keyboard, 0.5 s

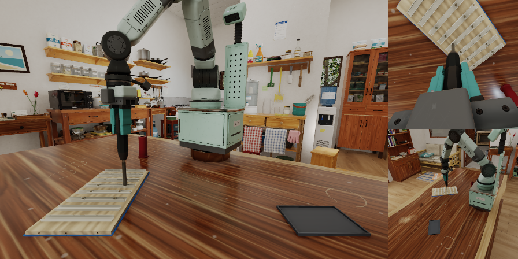R -212 84 501, 0 100 -1, -84 0 54, 28. Camera 270, 0 16 99, 100 -1 0

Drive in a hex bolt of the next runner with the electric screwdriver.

> r6 x28
